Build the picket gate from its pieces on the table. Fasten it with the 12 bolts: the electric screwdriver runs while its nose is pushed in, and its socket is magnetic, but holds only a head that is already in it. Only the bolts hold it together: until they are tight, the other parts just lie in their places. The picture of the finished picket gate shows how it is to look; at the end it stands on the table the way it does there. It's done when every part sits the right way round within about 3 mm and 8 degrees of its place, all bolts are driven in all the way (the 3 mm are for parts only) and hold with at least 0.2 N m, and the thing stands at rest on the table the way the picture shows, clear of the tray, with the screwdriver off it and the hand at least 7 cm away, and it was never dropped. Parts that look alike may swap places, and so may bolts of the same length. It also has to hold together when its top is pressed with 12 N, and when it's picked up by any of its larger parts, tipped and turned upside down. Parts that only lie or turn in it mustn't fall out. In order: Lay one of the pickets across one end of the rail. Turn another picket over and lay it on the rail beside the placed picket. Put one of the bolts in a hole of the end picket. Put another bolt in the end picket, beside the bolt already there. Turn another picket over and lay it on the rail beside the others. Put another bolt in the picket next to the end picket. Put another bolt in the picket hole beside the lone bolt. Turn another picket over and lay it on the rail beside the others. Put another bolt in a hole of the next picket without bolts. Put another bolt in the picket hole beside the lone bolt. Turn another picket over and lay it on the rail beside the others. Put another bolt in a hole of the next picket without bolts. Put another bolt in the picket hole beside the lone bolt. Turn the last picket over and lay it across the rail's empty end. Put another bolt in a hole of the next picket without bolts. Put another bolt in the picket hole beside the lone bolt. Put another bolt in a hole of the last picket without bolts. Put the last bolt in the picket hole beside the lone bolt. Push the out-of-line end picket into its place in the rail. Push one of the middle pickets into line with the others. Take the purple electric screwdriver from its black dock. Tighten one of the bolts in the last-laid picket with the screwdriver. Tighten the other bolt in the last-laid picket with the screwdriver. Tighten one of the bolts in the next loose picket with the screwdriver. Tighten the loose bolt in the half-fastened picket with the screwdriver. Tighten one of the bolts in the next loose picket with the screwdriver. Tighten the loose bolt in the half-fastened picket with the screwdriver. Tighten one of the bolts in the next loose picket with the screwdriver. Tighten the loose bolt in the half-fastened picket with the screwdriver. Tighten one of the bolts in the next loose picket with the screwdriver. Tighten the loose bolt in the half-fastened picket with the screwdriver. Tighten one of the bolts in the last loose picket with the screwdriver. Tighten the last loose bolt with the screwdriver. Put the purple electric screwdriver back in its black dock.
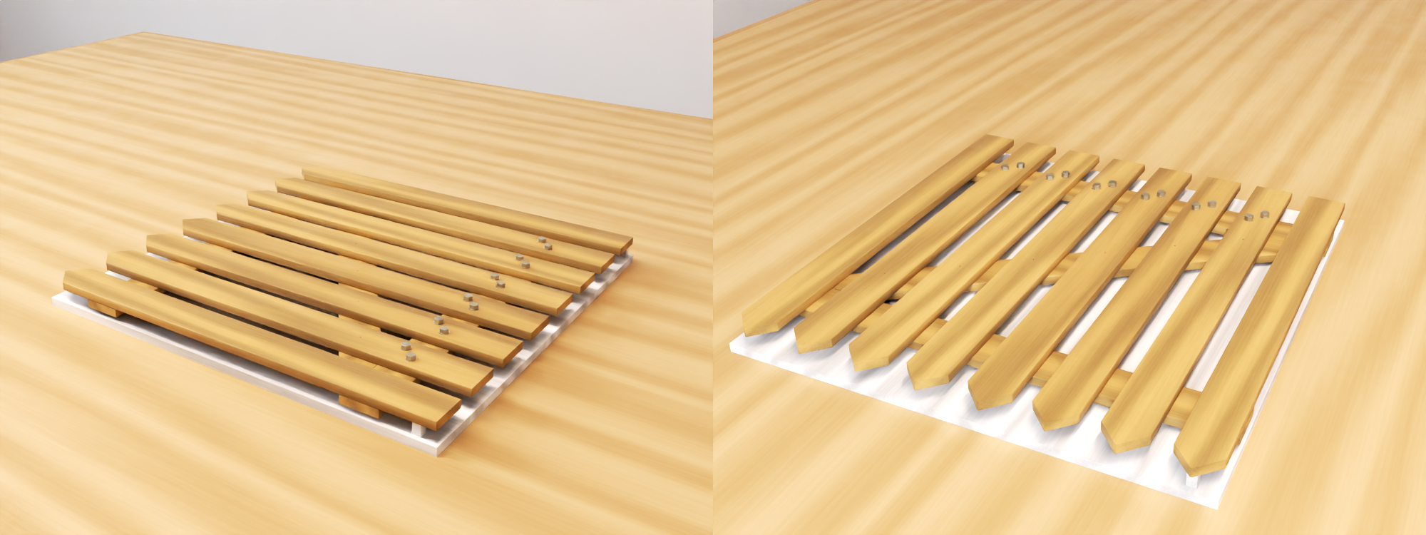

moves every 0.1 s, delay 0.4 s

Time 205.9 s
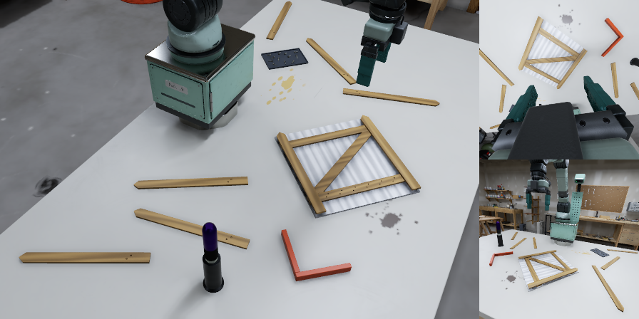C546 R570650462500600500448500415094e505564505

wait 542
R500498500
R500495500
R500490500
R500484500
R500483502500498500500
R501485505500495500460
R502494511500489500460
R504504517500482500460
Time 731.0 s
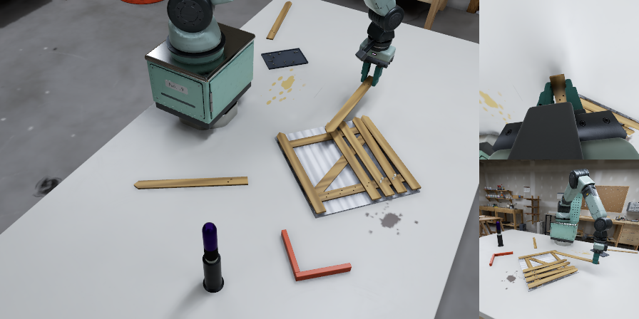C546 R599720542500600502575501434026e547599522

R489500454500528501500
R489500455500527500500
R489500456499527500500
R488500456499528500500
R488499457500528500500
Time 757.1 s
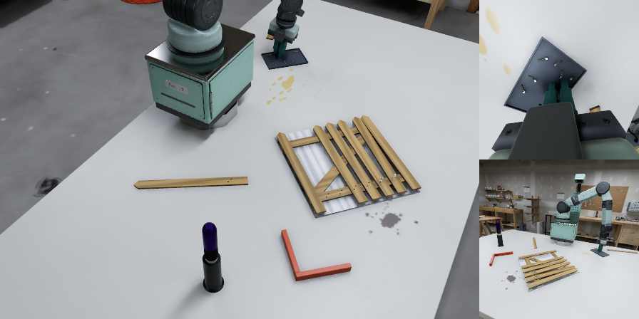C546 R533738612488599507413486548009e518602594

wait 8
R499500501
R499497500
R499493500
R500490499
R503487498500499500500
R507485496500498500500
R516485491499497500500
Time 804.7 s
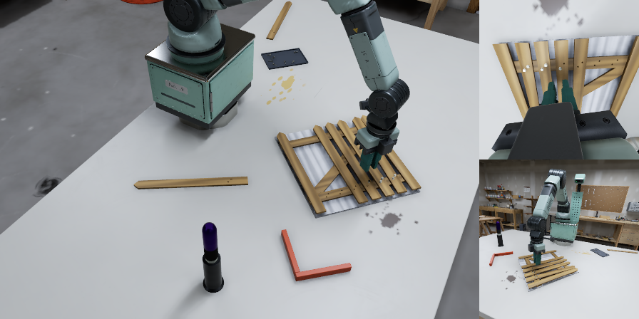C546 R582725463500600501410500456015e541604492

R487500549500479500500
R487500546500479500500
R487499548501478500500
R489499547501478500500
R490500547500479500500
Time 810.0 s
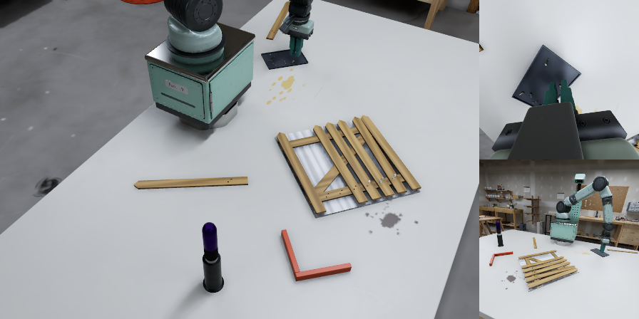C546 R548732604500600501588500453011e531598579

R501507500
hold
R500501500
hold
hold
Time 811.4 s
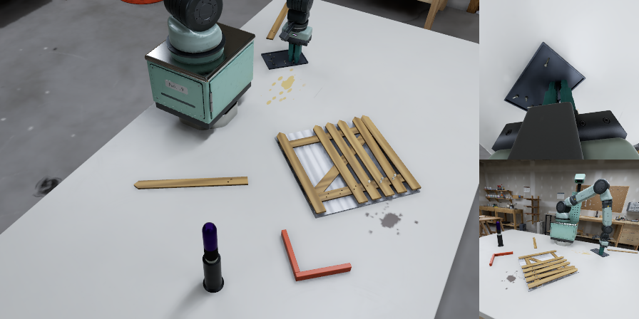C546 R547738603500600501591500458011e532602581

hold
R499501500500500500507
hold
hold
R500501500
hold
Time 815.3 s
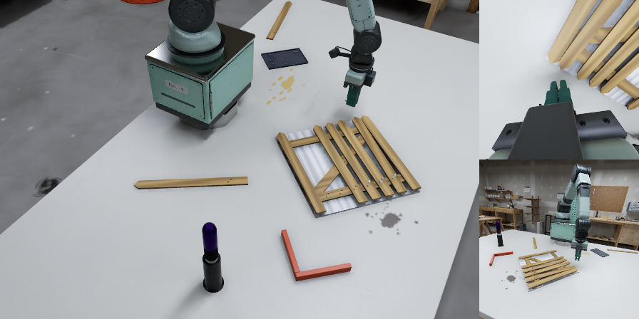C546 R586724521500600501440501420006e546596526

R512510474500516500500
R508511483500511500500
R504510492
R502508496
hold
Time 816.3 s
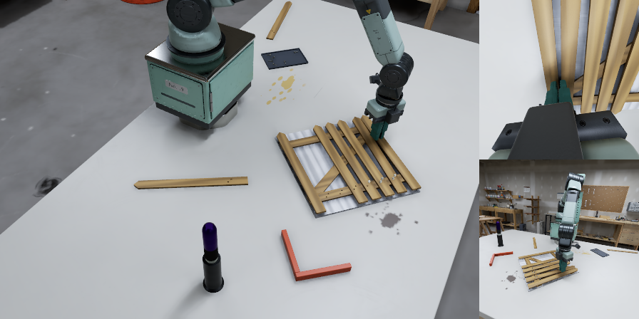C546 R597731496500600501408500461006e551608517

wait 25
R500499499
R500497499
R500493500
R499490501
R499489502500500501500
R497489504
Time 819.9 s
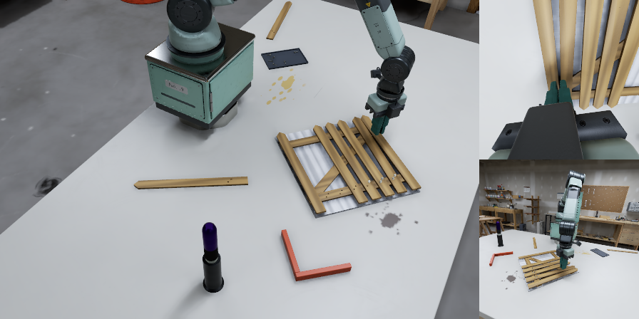C546 R596726498499600501408499462006e549604519

R484513519503504506500
R488516515502503505500
R492515510502502503500
R496512506
R498508502
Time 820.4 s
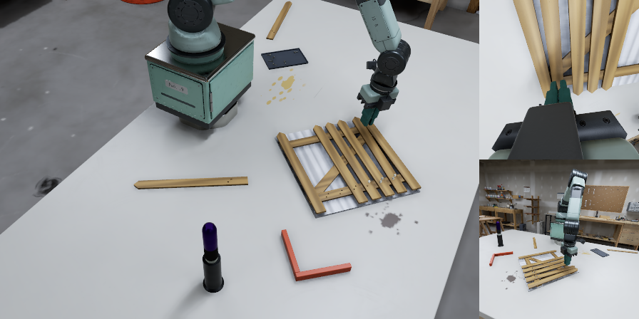C546 R588727508488599506406491468006e550604523

hold
hold
hold
hold
hold
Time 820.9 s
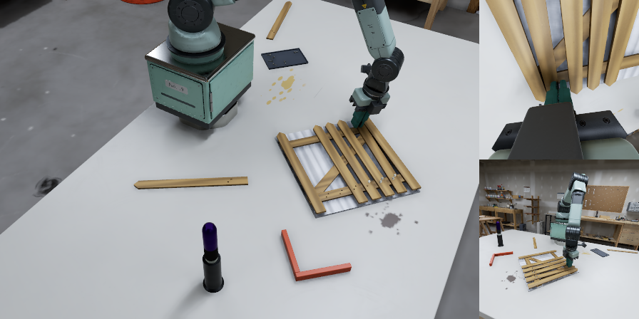C546 R585733511485598509405488470006e552608523

hold
hold
hold
hold
R500501500
hold
R500502500
hold
R500501500
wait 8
R501501501
hold
R501501501
hold
hold
hold
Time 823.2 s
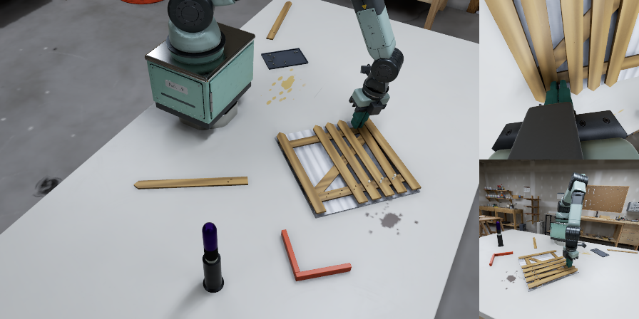C546 R586733511485598509405488470006e552608523

hold
hold
hold
hold
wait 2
R501501500
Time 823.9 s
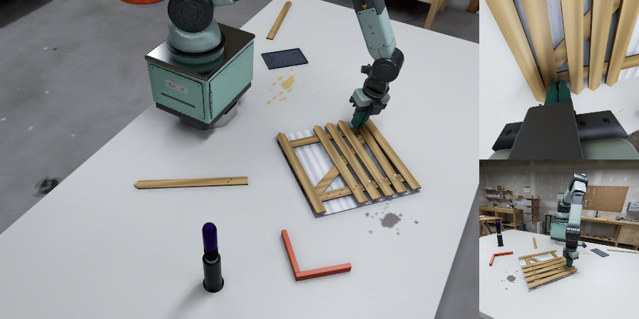C546 R586733511485598509405488470006e552608523

R502499499
R504496497499499499500
R507492492499498498500
R511491487498497496500
R515493480497496494500
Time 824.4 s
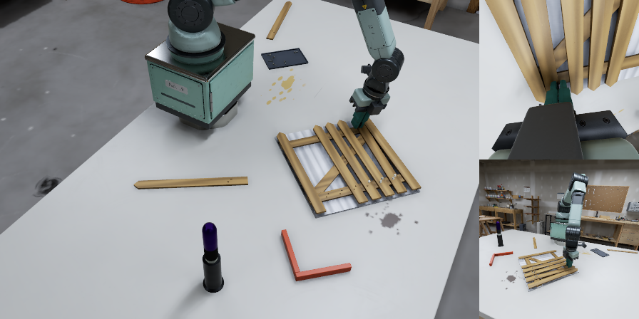C546 R586733511485598509405488470006e552608523

R519496476496495493500
R518500476497495493500
R515504480497496493500
R510505486498497495500
R507504492
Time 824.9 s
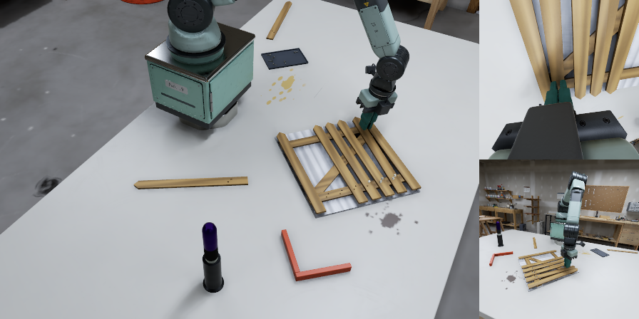C546 R592729503492600504406494465006e551606520

hold
R501501499
hold
hold
hold
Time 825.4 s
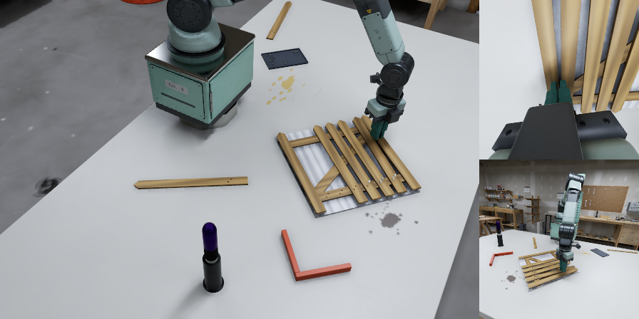C546 R597731497499600501408499461006e551609517

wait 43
R500501500
R499503500500500499500
R499505500
R499506500500501500500
hold
R500502500
hold
hold
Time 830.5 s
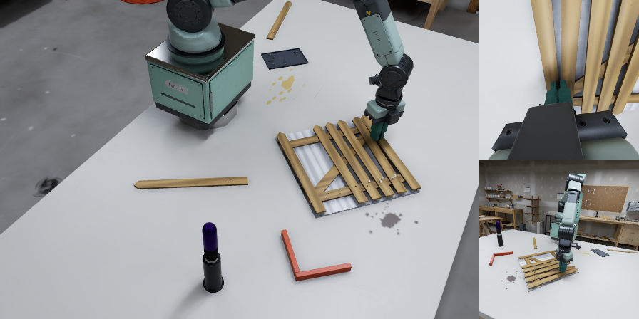C546 R597733497500600501408500461006e552610516

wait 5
R500500500500500500514
R500500500500500500507
hold
hold
hold
hold
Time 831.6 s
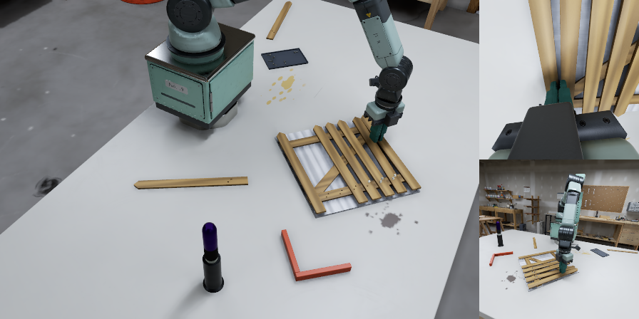C546 R597734497499600501408500462006e552610516

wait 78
R500500500500500500497
R500500500500500500508
hold
R500500500500500500497
hold
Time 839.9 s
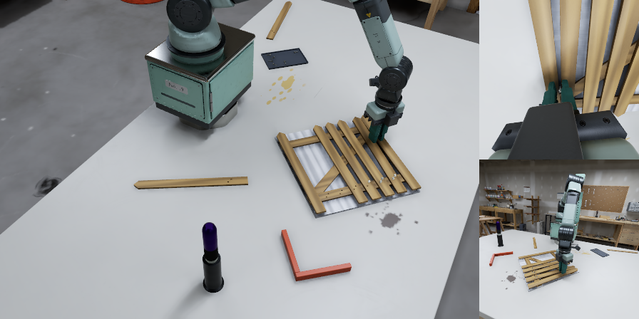C546 R597734497499600501408500462013e552610516

hold
hold
R500500500500500500497
hold
hold
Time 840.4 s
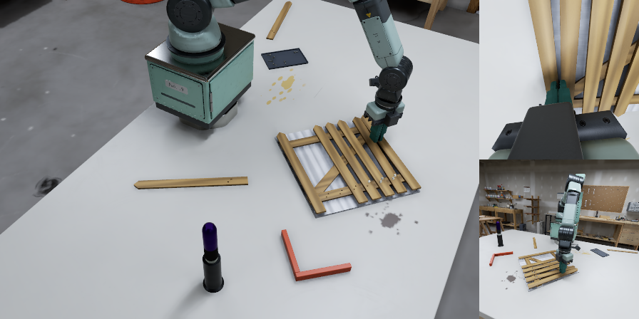C546 R597734497499600501408500462005e552610516

R500500500500500500508
hold
hold
hold
R500500500500500500508
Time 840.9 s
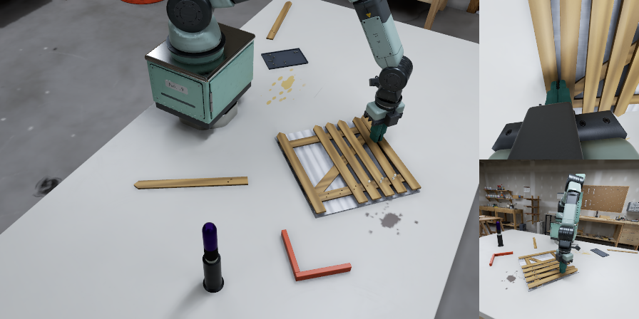C546 R597734497499600501408500462005e552610516

hold
hold
hold
hold
hold
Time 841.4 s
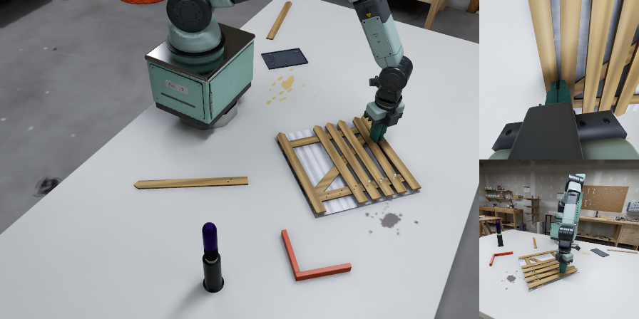C546 R597734497499600501408500462005e552610516

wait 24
R500499500500500500506
hold
R500497499
R500494500
R500491500
R499490501
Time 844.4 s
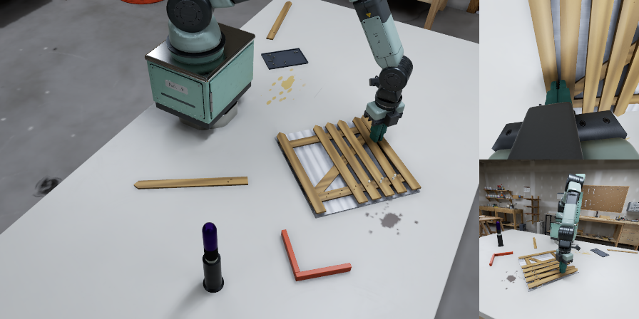C546 R597733497499600501408500462005e552610516

R499488499
R499488497
R498488493
R496491486500501500500
R493493478500502500500
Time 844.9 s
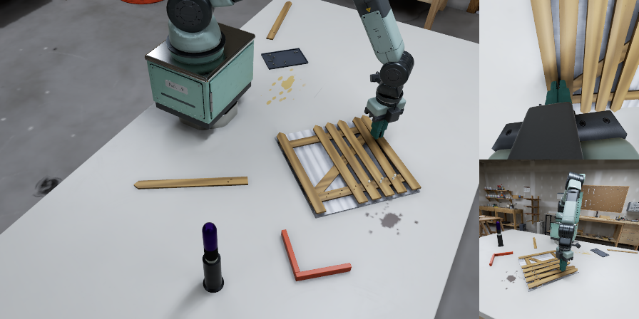C546 R597729497500600501408500462005e551606517

R489496468500502500500
R487497460500502500500
R487499457500503500500
R487500457500503500500
R488501457500503500500
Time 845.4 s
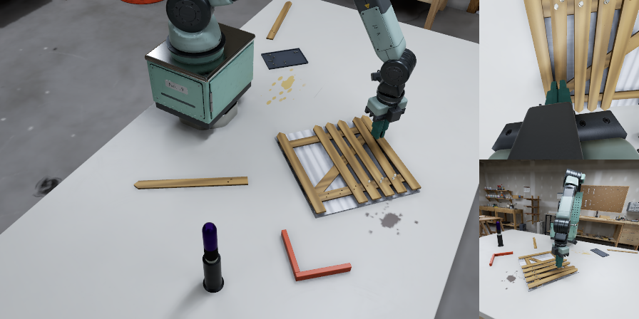C546 R595725489500600501407500463005e549604514

R489502457500503500500
R489503458499502500500
R490504461499502500500
R492506469500502500500
R494508476500502500500
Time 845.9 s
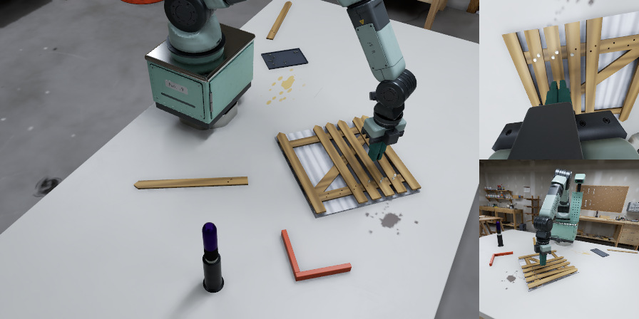C546 R587724464500600501405500469005e544605497

R497507486
R498506493
hold
hold
hold
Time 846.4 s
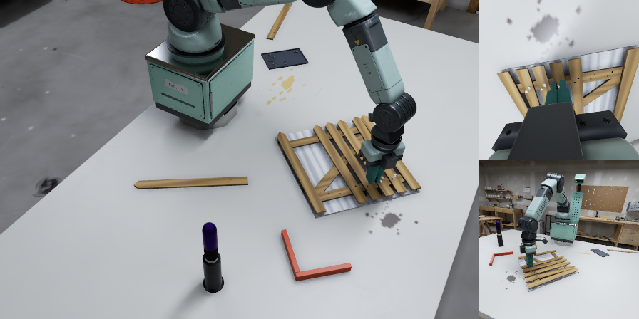C546 R583728449500600501404500472005e542610488

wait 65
R500501500
R500503501
R499504501
R499504500
R500503500
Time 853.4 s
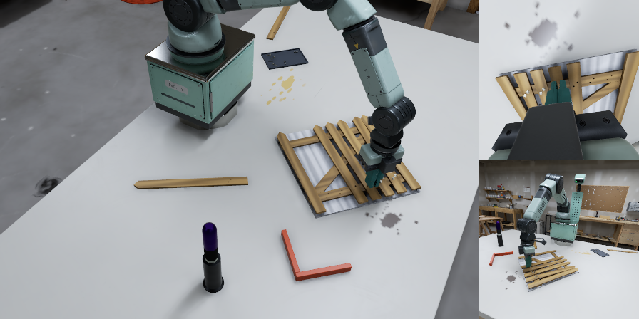C546 R583728449500600500404500472005e542611488

hold
hold
hold
hold
hold
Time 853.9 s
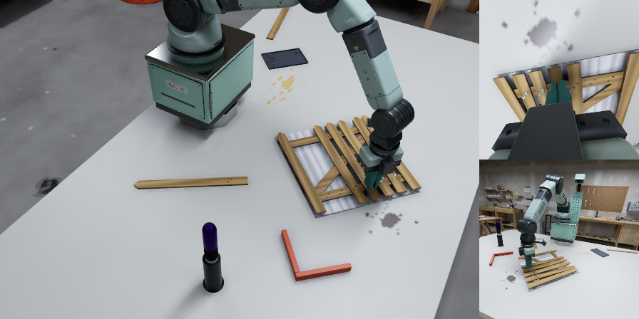C546 R583730449500600500404500471005e543612487

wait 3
R500501500
R500502500
R500503500
R500503500
R500504500
R500504500
R500503500
R500503500
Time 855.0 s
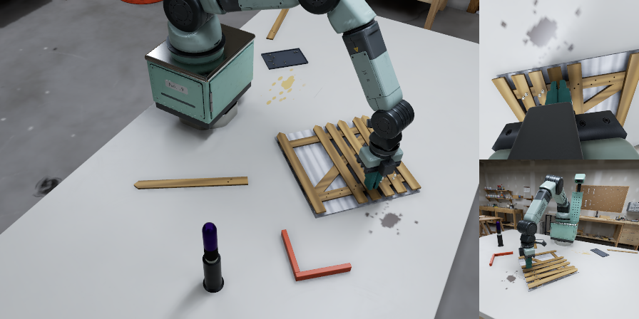C546 R583731449500600500404500471005e543613487

R500503500
R500504500
hold
hold
R499503500
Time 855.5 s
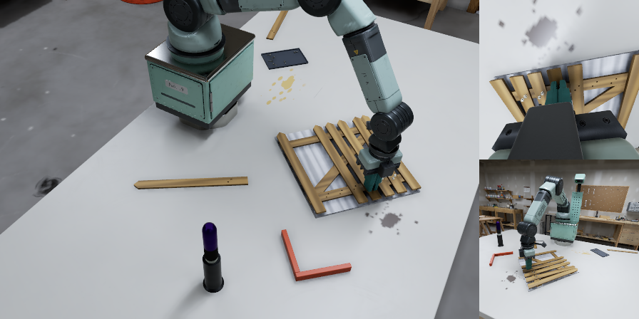C546 R583732449500600501404500471005e543614487

hold
hold
hold
hold
hold
hold
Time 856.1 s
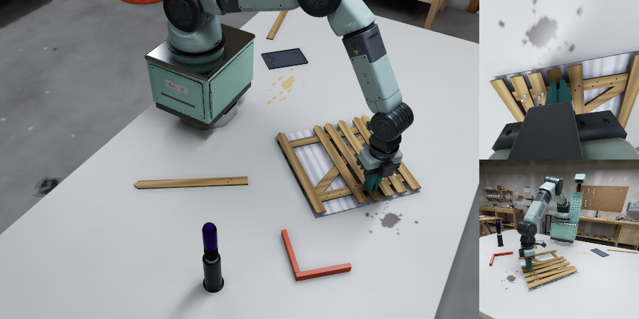C546 R583732449500600501404500471005e543614487

hold
hold
hold
hold
R499502501
R498502501
hold
hold
R499502500
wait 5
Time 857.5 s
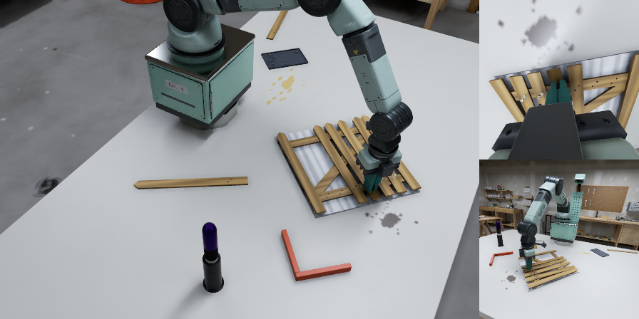C546 R583733449500600500404500472005e543614487

hold
R499501500
R499500500
hold
hold
R499500500500500500515
R499500500500500500506
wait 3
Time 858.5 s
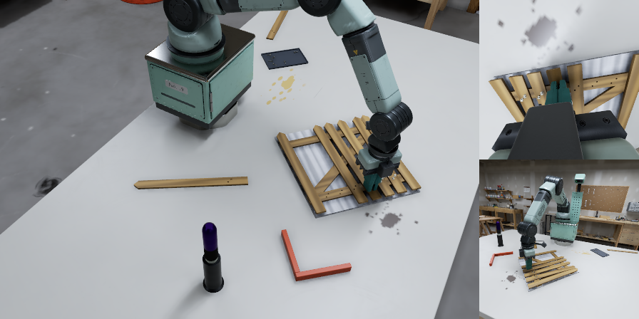C546 R583733449500600500404500472005e543614487

hold
hold
hold
hold
hold
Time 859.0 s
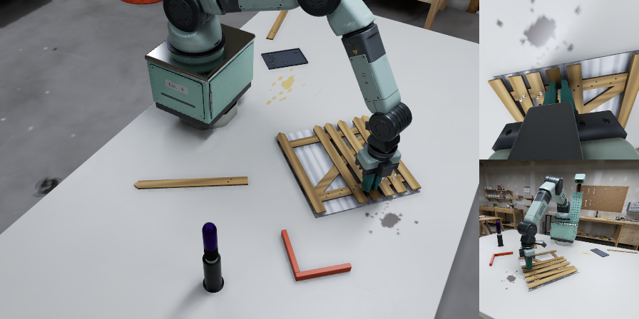C546 R583733449500600500404500472011e543614487

hold
hold
hold
hold
hold
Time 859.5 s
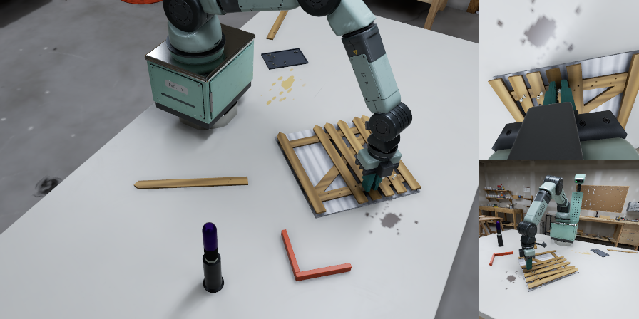C546 R583733449500600500404500472011e543614487

hold
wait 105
R500498500
R500495500
R500491500
R500487500
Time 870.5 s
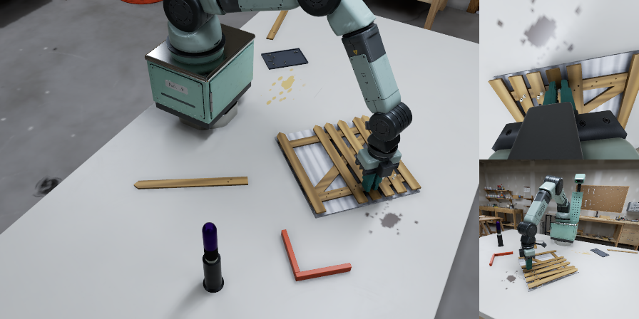C546 R583733449500600500404500472011e543614487

R498484499500501500500
R496481498500503500533
R492483493499508500500
R486488487497514500500
R478494481496520500500
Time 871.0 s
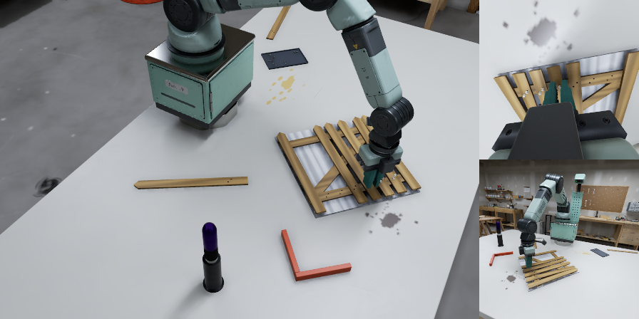C546 R583727449500600500404500472011e542610488

R472498478495524500500
R467501477495527501500
R463502479495528501500
R460502483494529502500
R457502488494529502500
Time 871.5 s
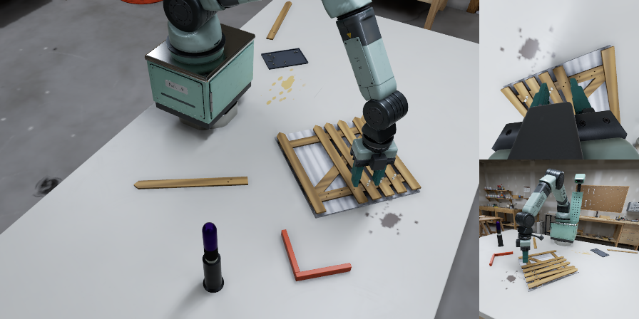C546 R574722442500600495400500500044e539604488

R454501494495528503500
R451501499495528503500
R450502505496527504500
R450502509496526504500
R451502512497525504500
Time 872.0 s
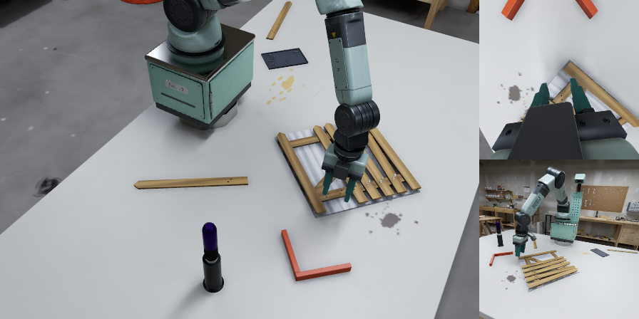C546 R552723434492599487413499550044e538602490

R453502515497524504500
R457502520498522505500
R458502525498522505500
R460502529498522505500
R459502532499522505500
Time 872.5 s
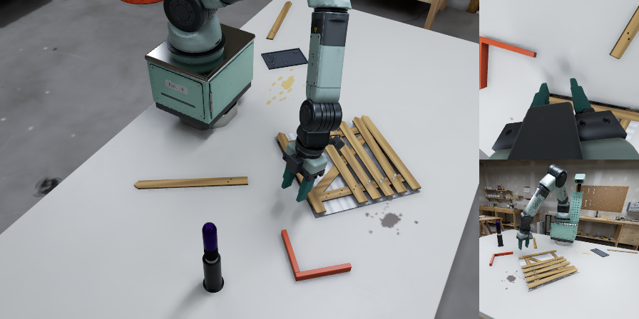C546 R526724439480597488445499584044e539599492

R464504531499520504500
R470508527499517503500
R479512521500512503500
R487514513500508502500
R493513507500504501500
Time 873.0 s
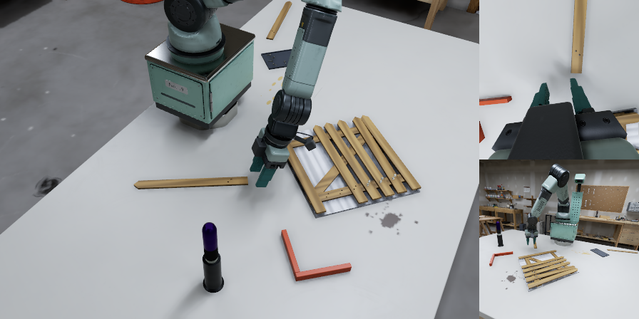C546 R507725452469595494479499598044e540599495

R498509503
R500505501
hold
hold
hold
